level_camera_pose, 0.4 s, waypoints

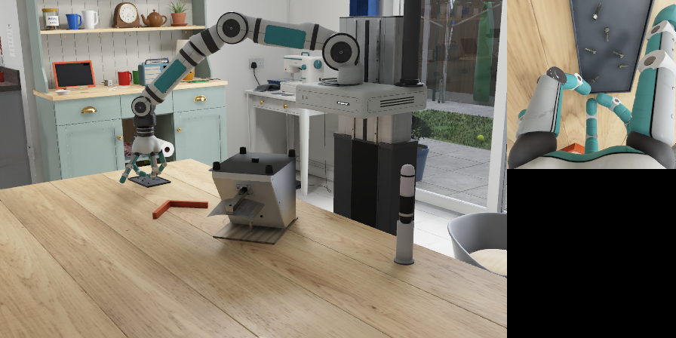R -381 539 2053, 0 100 0, 95 0 -32, 16, tips 0 -16 132, 109 -36 132, 9 13 132, -9 13 132, -113 -36 129. Base. Camera 571, -1 24 97, 100 2 0
R405635763500600500595500468016t500500500i500500500m500500500r500500500l500500500 B500500500

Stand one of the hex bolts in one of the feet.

R405642765500600500595500469016i505498495m501500500r500500501
